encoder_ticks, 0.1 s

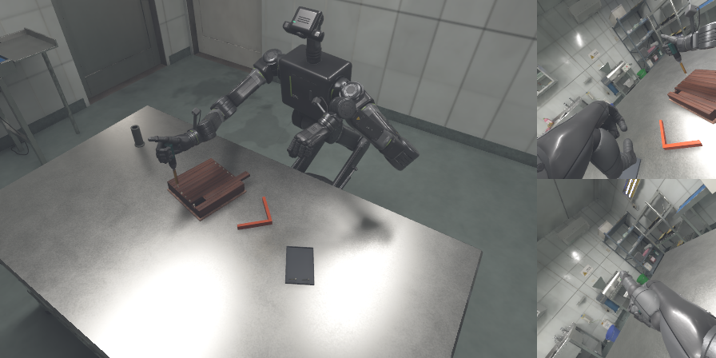R joints 72 9 -48 65 -19 -40 150, 803 -36 262, 76 65 -1, 65 -76 2, 0, tips 65 95 80, 22 43 70, 5 42 70, -12 39 69, -29 46 72. L joints 63 68 -20 124 69 -81 31, 489 301 274, 30 -7 -95, -93 20 -31, 5, tips 17 -32 106, 18 -62 108, 6 -43 74, -10 -40 66, -21 -39 60. Torso joints 191. Base. Camera 1242 891 1059, -53 -51 -68, -70 72 1
2867,2147,1501,2791,1832,1592,3756,0,65,95,80,22,43,70,5,42,70,-12,39,69,-29,46,72,2767,2816,1823,3459,2827,1124,2401,5,17,-32,106,18,-62,108,6,-43,74,-10,-40,66,-21,-39,60,191,0,0,2048

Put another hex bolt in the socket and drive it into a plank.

2866,2150,1501,2795,1838,1591,3750,0,64,95,80,22,44,66,5,43,67,-12,40,66,-29,46,71,2767,2817,1823,3459,2827,1124,2401,5,17,-33,107,18,-62,108,6,-43,74,-10,-40,65,-21,-39,59,191,0,0,2048
